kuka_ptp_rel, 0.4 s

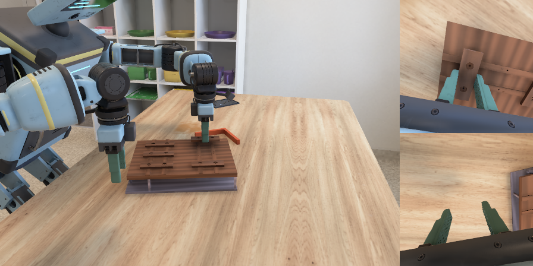R joints 119 63 -79 110 -88 99 31, 480 -330 912, 0 0 -100, -29 96 0, 54. L joints 119 15 -88 74 -93 90 76, 588 59 848, 0 0 -100, 29 -96 0, 29. Torso joints 340. Base. Camera 838 -954 1286, -24 90 -38, 97 25 -1

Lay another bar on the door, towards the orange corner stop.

L: PTP_REL {A1 -1.14, A2 0.00, A3 -0.57, A4 0.10, A5 -0.83, A6 -1.13, A7 0.14}
L: GRIP(0.9)
